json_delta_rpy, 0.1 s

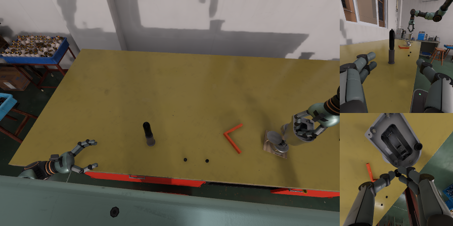R 456 -505 236, 0 1 -100, -84 -54 0, 6, tips 0 -11 146, 12 11 146, -12 12 147. L 296 363 141, 42 -91 2, -91 -42 0, 89, tips 0 54 146, 12 -53 147, -12 -52 147. Base. Camera 122 7 799, 54 5 -84, 10 -100 0

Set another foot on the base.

{"right": {"position": {"x": 2.1, "y": -3.5, "z": -0.7}, "rotation": {"roll": 0.0, "pitch": -0.1, "yaw": -0.8}, "grip": 0.00}}
